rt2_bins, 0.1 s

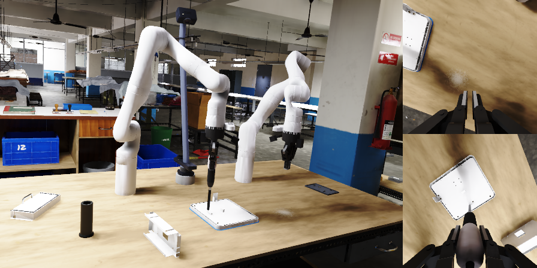R 403 -89 221, 1 0 -100, 86 -50 1, 34. L 420 287 201, 0 0 -100, -42 91 0, 8. Camera 1456 -725 551, -86 47 -18, 47 88 8

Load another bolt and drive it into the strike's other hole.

0 128 129 128 128 128 128 255 128 128 128 128 128 128 228
